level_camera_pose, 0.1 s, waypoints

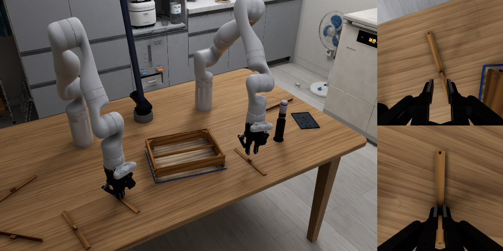R -271 922 950, 1 100 1, -68 1 -73, 7. L 258 885 1169, -1 100 0, -97 -1 -23, 26. Camera 955, -1 55 84, 100 1 0
R432731488501600501432501427007 L564721542499600500403499477026

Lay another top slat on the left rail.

R432731487501600501432501427000 L564722542500600500412500452026
